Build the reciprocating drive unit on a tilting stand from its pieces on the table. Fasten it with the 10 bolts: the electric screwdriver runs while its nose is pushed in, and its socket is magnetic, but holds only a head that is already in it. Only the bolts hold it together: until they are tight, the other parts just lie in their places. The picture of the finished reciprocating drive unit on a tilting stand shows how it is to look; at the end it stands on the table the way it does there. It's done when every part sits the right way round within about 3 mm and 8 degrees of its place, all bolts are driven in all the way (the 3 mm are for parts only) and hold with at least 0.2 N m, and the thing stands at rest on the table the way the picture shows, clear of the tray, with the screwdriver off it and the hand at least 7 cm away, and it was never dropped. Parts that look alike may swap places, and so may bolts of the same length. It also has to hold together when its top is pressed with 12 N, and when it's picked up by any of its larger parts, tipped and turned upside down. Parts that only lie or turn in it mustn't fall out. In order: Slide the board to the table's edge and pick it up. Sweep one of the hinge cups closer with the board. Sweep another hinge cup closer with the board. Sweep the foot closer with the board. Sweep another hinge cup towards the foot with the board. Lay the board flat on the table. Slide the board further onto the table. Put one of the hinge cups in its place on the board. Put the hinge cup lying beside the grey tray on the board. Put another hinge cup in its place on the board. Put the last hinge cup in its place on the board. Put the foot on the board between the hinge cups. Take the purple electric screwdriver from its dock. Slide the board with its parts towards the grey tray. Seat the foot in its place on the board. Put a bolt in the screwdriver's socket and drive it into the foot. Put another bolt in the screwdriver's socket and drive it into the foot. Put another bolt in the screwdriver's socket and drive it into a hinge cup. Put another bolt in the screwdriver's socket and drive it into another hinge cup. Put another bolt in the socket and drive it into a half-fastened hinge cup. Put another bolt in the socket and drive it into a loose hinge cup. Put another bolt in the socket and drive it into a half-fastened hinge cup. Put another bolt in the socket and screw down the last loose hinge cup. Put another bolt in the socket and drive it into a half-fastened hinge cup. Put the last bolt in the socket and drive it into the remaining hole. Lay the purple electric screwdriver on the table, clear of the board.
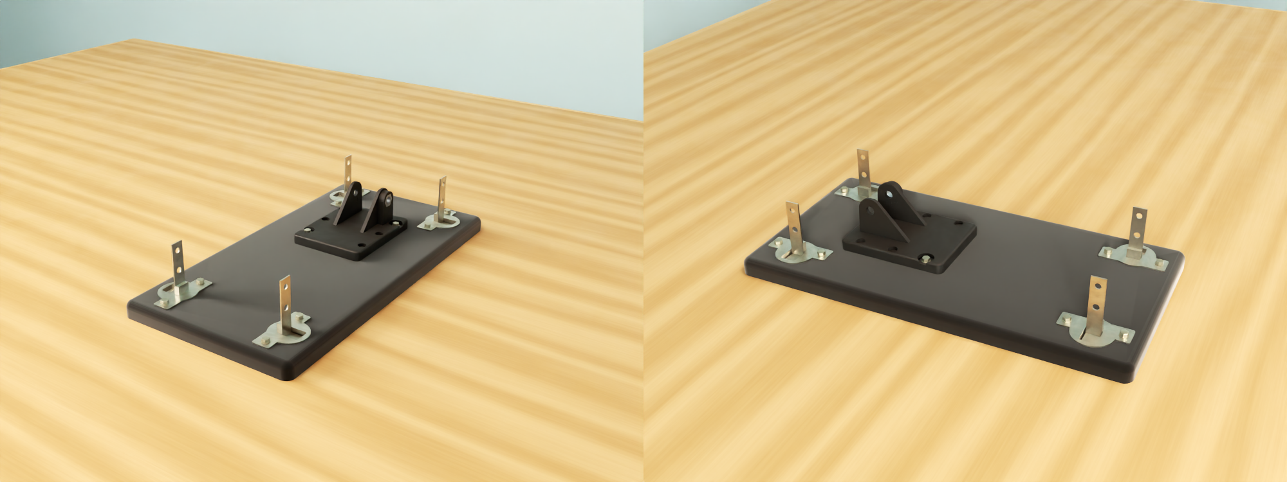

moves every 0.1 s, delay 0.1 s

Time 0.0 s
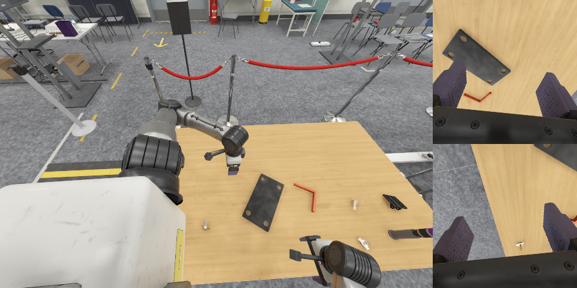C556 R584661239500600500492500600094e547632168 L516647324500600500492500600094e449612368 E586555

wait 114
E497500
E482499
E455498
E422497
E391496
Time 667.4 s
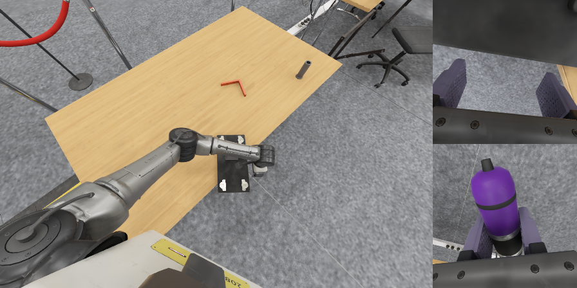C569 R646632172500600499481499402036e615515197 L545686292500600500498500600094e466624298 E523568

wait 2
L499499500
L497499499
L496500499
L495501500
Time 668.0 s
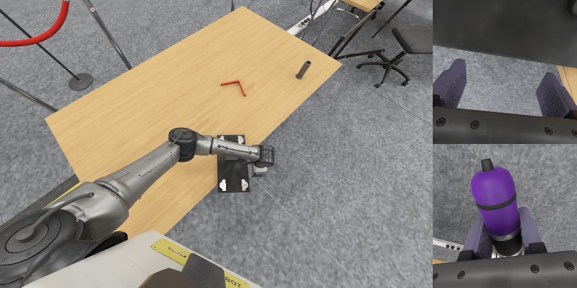C569 R646632172500600499481499402036e615515197 L544686291500600500498500600094e465625298 E523568

L495500500
L494500500
L494500499
L495500499
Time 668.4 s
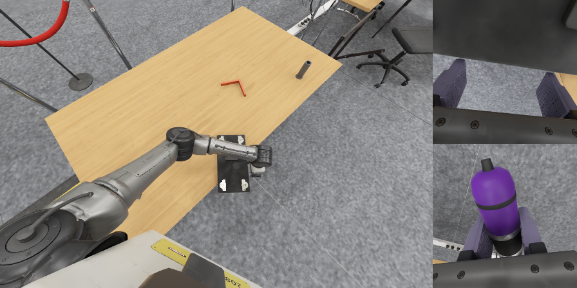C569 R647632172500600499481499402036e615515197 L542686291500600500498500600094e463625299 E523568

L495500499500501500500
L494501499500502500500
L493501499
L492501498500501500500
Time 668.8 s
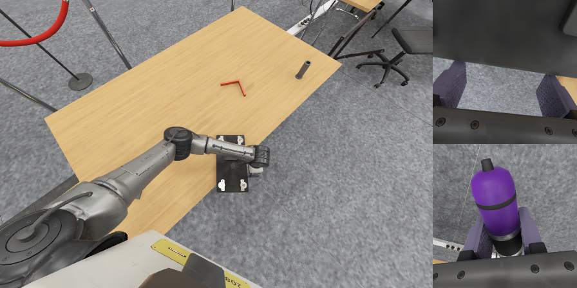C568 R653629173500600499481499402036e621511198 L547683292501600500500500600094e467622300 E523568

L491501499500501501500
L501500500500500500500
hold
hold
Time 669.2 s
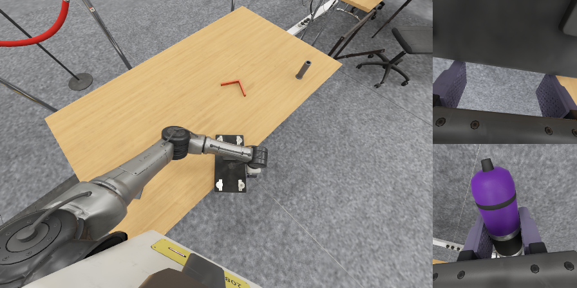C569 R646632172500600499481499402036e615515197 L539686291501600500501500600094e460625300 E523568

L501500500
hold
hold
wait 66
L500500500500500501500
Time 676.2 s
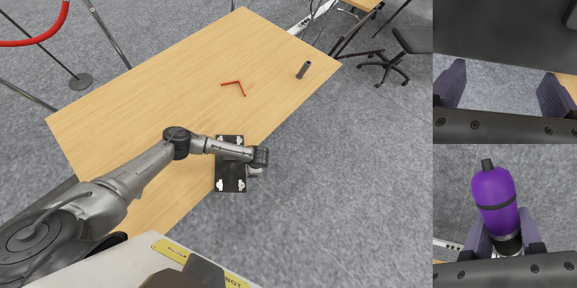C569 R646632172500600499481499402036e615515197 L540686291501600500501500600094e460625300 E523568

L498501500500501501500
L497500499
L495500499500501500500
L495500499500501500500
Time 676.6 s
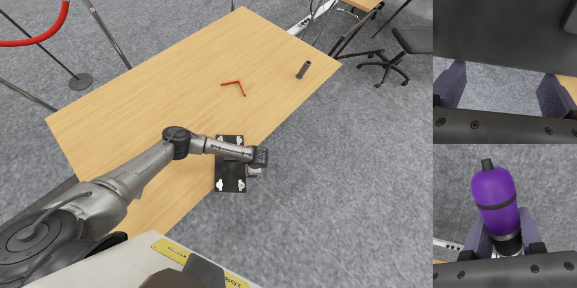C569 R646632172500600499481499402036e615515197 L538686291501600500502500600094e459625300 E523568

L495500499500502500500
L494500499
L492500499500501501500
L492501499500501501500
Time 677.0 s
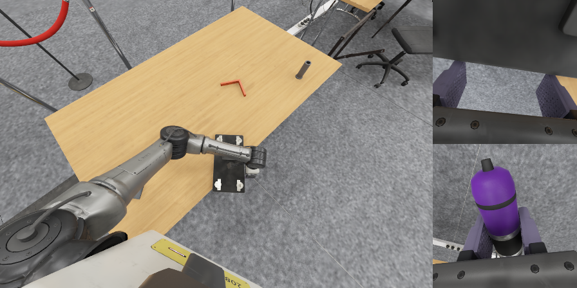C568 R653629173500600499481499402036e621511198 L543683291501600500504500600094e463622302 E523568

L494500499500501501500
L494501499500501501500
L493501499500502501500
L492501499
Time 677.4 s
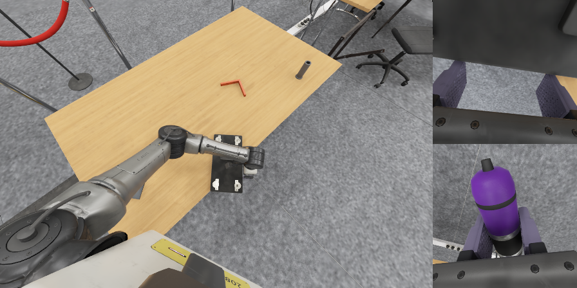C568 R653629173500600499481499402036e621511198 L541683291500600500507500600094e462622302 E523568

L493501499
L494501499499501500500
L493501500
L492501500500501501500
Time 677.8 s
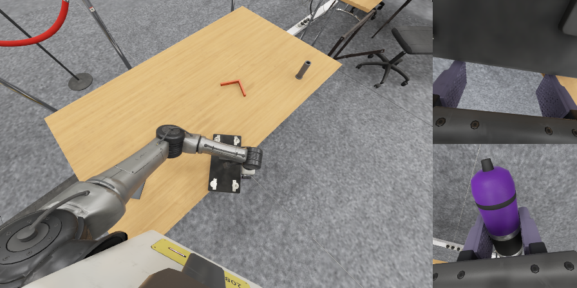C568 R654629173500600499481499402036e621511198 L539683290500600500508500600094e460623303 E523568

L492501500500501501500
L493501499
L493501499500501500500
L493501499
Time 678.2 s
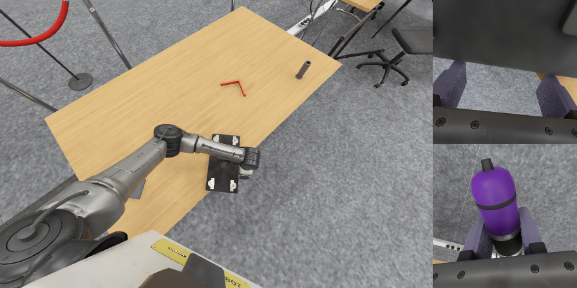C568 R654629173500600499481499402036e621511198 L536683290500600500510500599094e457623303 E523568

L492501499500501501500
L493501499500501501500
L493501499500501500500
L494501499
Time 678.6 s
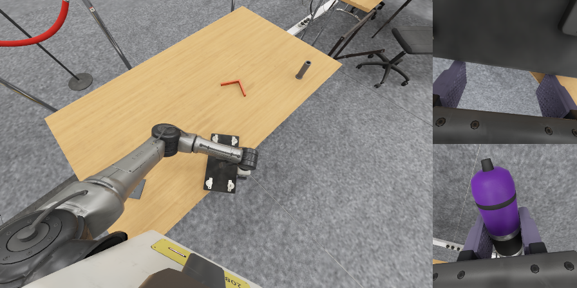C569 R647632172500600499481499402036e615515197 L527686289500600500512500599094e448626303 E523568

hold
L497501500499500501500
hold
hold
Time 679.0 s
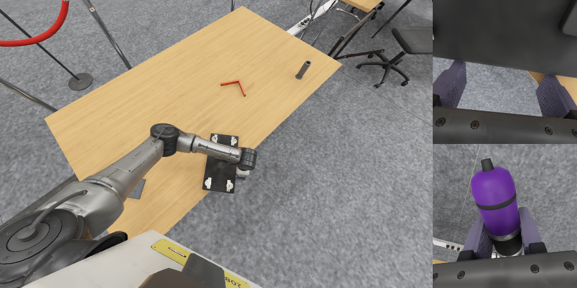C568 R654629173500600499481499402036e621511198 L533683289500600500513500599094e455623304 E523568

hold
hold
hold
hold
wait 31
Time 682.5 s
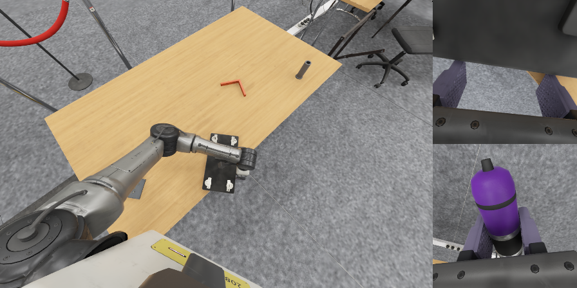C568 R653629173500600499481499402036e621511198 L533683289500600500513500599094e455623304 E523568

hold
L497501500
L495501500
L492501500500501501500
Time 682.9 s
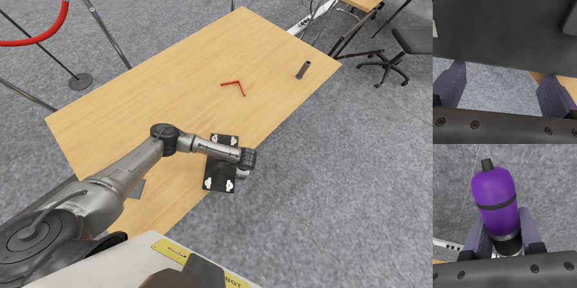C568 R654629173500600499481499402036e621511198 L533683289500600500513500599094e454623304 E523568

L490502500500502501500
L488502500500502500500
L485502500500502500500
L483501500500503500500
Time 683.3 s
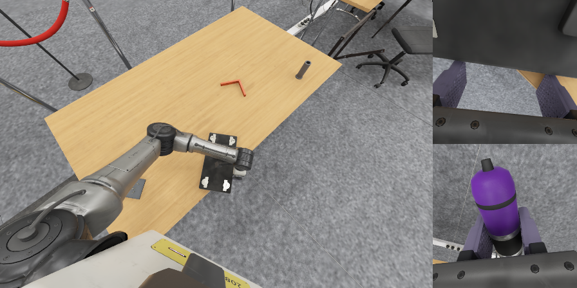C568 R654629173500600499481499402036e621511198 L529683289500600500516500599094e452623305 E523568

L481501500500504501500
L480501501500504501500
L479501502500504500500
L477501502500505500500
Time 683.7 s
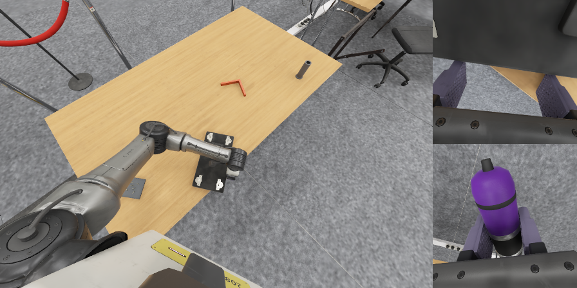C568 R654629173500600499481499402036e622511198 L521683290500600500523500597094e443622307 E523568

L476501502500505501500
L476501502500505501500
L477501502500505500500
L477500503500505500500e480492505
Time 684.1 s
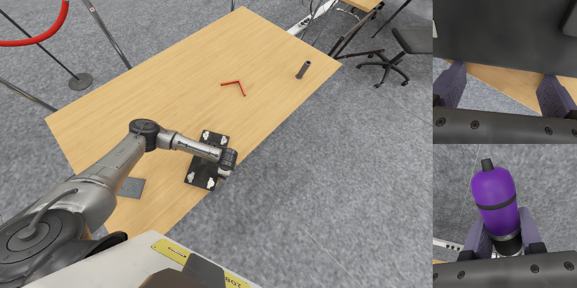C568 R654629173500600499481499402036e622511198 L512683290500600500531500595094e434620308 E523568

L476501504500505501500
L477501505500505501500
L478501504500505501500
L477501504500505500500
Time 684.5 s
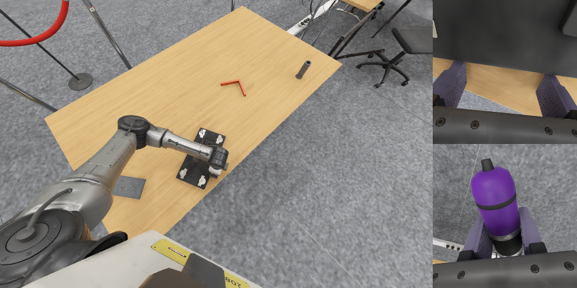C568 R653629173500600499481499402036e621511198 L504683291500600500538500593094e428617309 E523568

L477501504499504500500
L477501505500504501500
L478501505500504501500
L482501504500503501500
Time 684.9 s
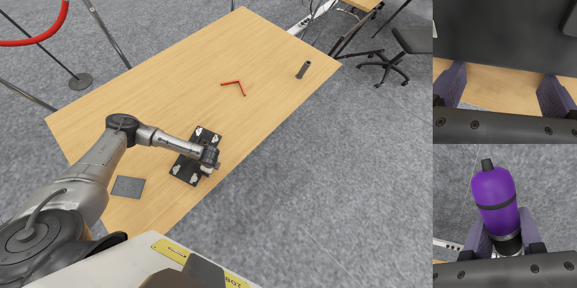C568 R653629173500600499481499402036e621511198 L494683293500600500546500589094e417614310 E523568

L485501503500502501500
L490501503500501501500
L493501503500501501500
hold
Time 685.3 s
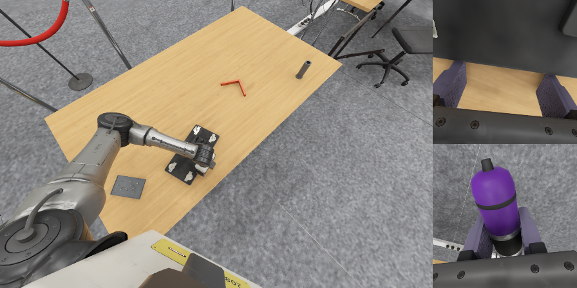C568 R653629173500600499481499402036e621511198 L490683294500600500548500587094e414613310 E523568

hold
L498501502500499500500
hold
hold
hold
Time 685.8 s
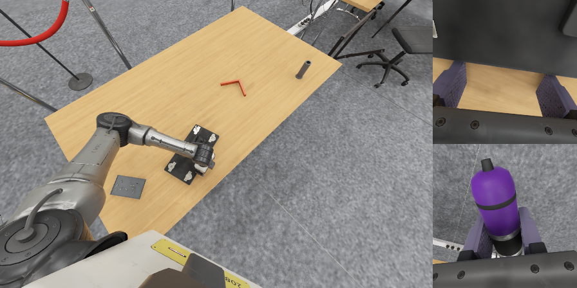C568 R653629173500600499481499402036e621511199 L490683294500600500549500587094e414612310 E523568

L499500502
L500498501
L502493500
L504485500
L504477500
L504472499
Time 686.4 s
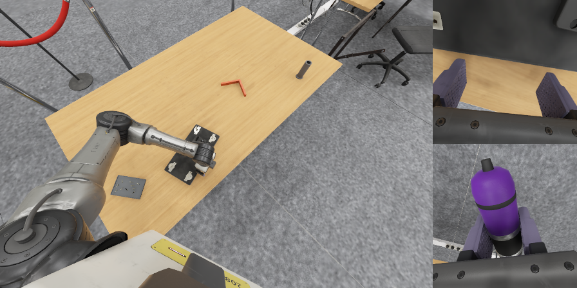C569 R646632172500600499481499402036e615514197 L484682293500600500548500588094e408615309 E523568

L502474500
L501480500
L501489499
L501496499
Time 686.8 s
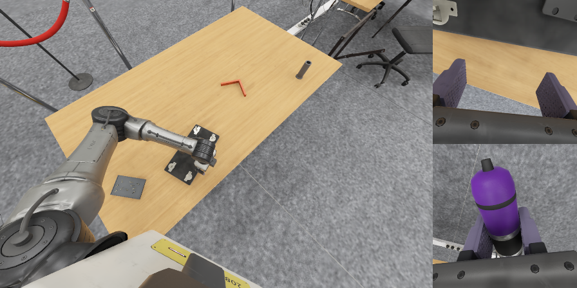C569 R646632172500600499481499402036e615515197 L484671293500600500548500588094e407610312 E523568

hold
hold
hold
L501500500
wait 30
L499499501500500500460
L496498503500501500460
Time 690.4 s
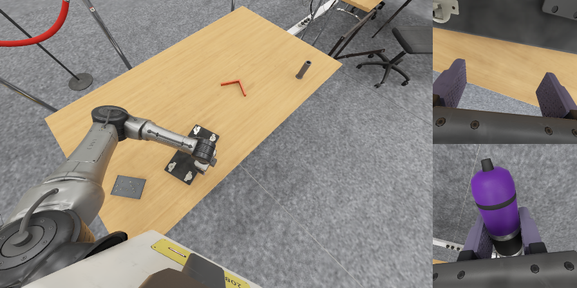C569 R646632172500600499481499402036e615515197 L485671293500600500548500588094e407610312 E523568

L492496507500502500460
L486493514500504500500
L479490520500505500500e477480501
L472487524500506500460
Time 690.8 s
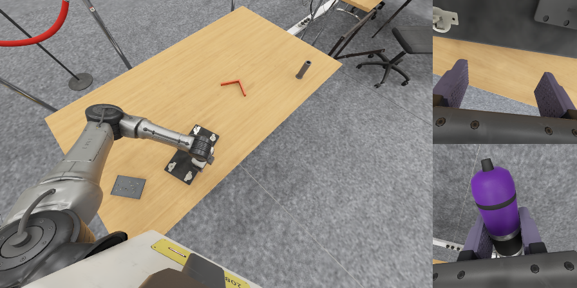C569 R647632172500600499481499402036e615514197 L480669297500600500552500585080e400605312 E523568

L468485527500508500460
L466484527500508500460
L467484527500508500460
L468484527500508500461
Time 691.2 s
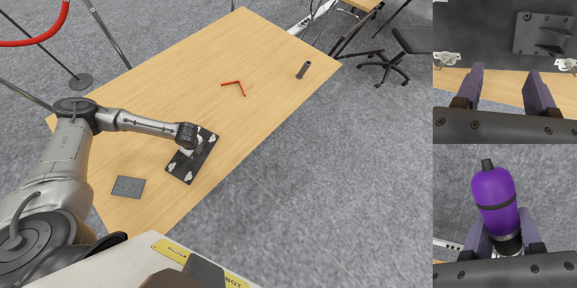C569 R646632172500600499481499402036e615515197 L468664307500600500560500580048e389597310 E523568

L469484525500508500500
L472486523500507501500
L477489520500505501500
L485492515500504500500
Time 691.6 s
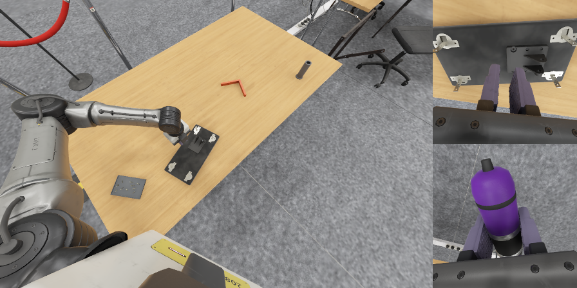C569 R646632172500600499481499402036e615515197 L453656319500600500570500572009e376587305 E523568

L492495509
L497498504500501500500
hold
hold
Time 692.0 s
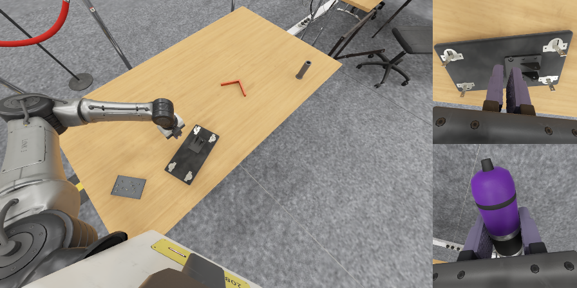C569 R646632172500600499481499402036e615515197 L450654323500600500572500569009e374586304 E523568

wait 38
L501500500500499500540
L502501500500496500540
L504503500500492500540
L507505501500486500540
